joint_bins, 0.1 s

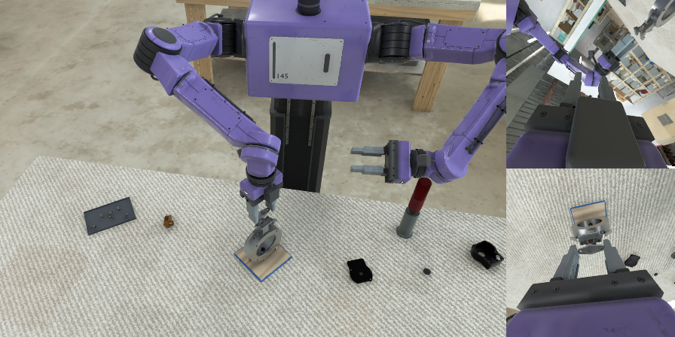R joints 114 23 57 95 -47 -78 35, 509 -80 207, 1 1 -100, -74 68 0, 46. L joints 129 68 25 116 42 -66 100, 421 139 322, 1 -100 0, 86 1 -50, 34. Torso joints 785. Camera 1136 -5 1008, -69 -10 -72, -12 99 -3

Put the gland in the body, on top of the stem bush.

127 128 127 128 127 130 128 98 128 128 128 128 128 128 128 92 128
